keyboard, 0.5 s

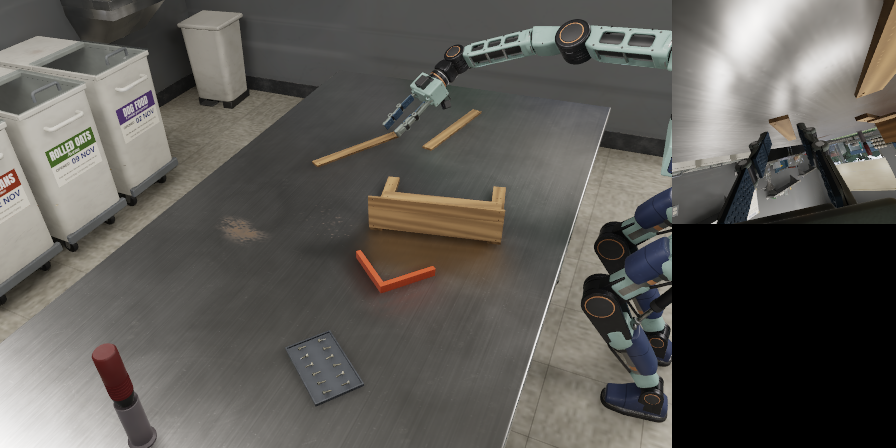R 130 825 1608, -72 53 -45, 53 0 -85, 47. Base. Camera 859, -4 59 80, 100 6 0

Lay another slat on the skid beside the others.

> a1 f10
